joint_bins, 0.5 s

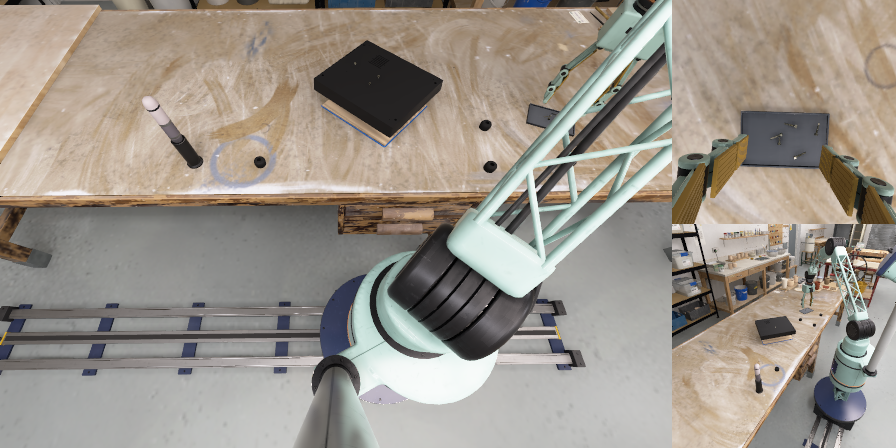R joints 68 43 92 0 47 -12, 337 -769 76, -1 3 -100, -83 -56 -1, 100. Torso joints 6. Base. Head -26 65. Camera 34 184 653, 38 -19 -91, -44 -90 0

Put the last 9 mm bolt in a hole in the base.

128 130 142 129 107 103 28 128 128 128 128 128 128
